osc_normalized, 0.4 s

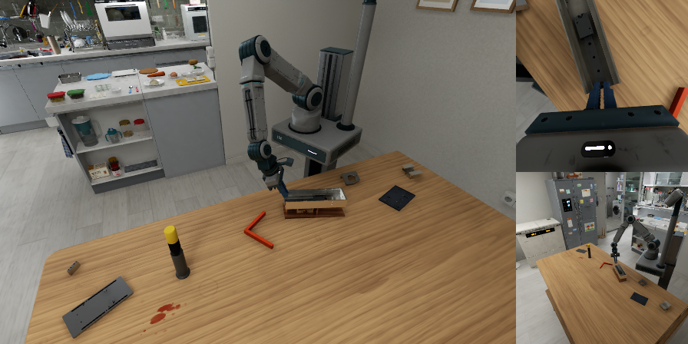R 429 189 103, -30 34 -89, 83 55 -8, 6. Base. Camera 1082 701 811, -57 -58 -59, -71 71 -2

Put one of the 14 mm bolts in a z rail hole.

[0.009, -0.013, -0.081, 0.000, -0.005, 0.003, 1.00, 0.000, 0.000, 0.000]
